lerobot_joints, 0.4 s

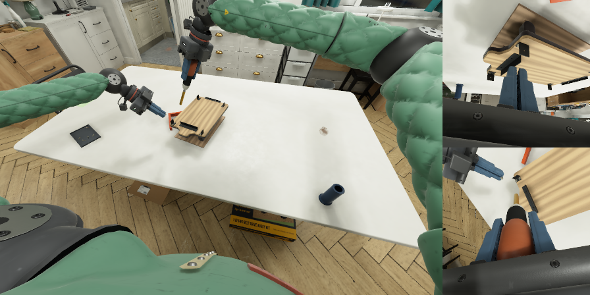R joints 96 9 -84 93 -74 75 21, 675 282 327, -13 38 -92, 87 -41 -29, 34. L joints 43 85 -49 118 112 -56 119, 635 419 156, 22 -61 -76, 98 17 14, 2. Torso joints 610. Camera 137 26 605, 63 15 -76, 24 -97 0
{"right_j1.pos": 96.3, "right_j2.pos": 9.2, "right_j3.pos": -84.0, "right_j4.pos": 93.1, "right_j5.pos": -74.2, "right_j6.pos": 74.8, "right_j7.pos": 21.3, "right_grip.pos": 31, "left_j1.pos": 42.8, "left_j2.pos": 84.6, "left_j3.pos": -49.3, "left_j4.pos": 118.2, "left_j5.pos": 112.5, "left_j6.pos": -55.6, "left_j7.pos": 119.2, "left_grip.pos": 2, "t1.pos": 610.2}

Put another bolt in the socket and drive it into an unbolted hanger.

{"right_j1.pos": 92.5, "right_j2.pos": 12.1, "right_j3.pos": -80.9, "right_j4.pos": 94.7, "right_j5.pos": -73.6, "right_j6.pos": 72.9, "right_j7.pos": 7.8, "right_grip.pos": 0, "left_j1.pos": 43.4, "left_j2.pos": 81.8, "left_j3.pos": -48.9, "left_j4.pos": 120.2, "left_j5.pos": 112.2, "left_j6.pos": -52.3, "left_j7.pos": 133.1, "left_grip.pos": 0, "t1.pos": 609.9}
